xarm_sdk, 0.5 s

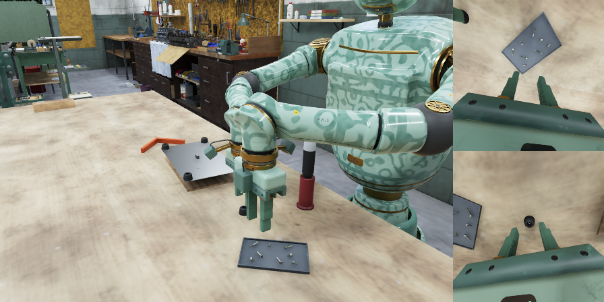R 556 -7 816, -1 1 -100, 0 -100 -1, 42. L 632 174 871, 0 1 -100, 0 100 1, 38. Base. Camera 958 655 1251, -44 -82 -37, -88 48 -2
right.set_servo_cartesian([555.7, -7.3, 815.7, -179.7, 0.3, 0.0])
right.set_gripper_position(325)
left.set_servo_cartesian([632.4, 174.1, 871.4, 179.7, -0.1, -180.0])
left.set_gripper_position(296)
base.move(0.0, 0.0, 0.0)

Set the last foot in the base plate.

right.set_servo_cartesian([555.6, -8.1, 797.3, -179.7, 0.4, 0.1])
base.move(0.0, 0.1, 0.0)
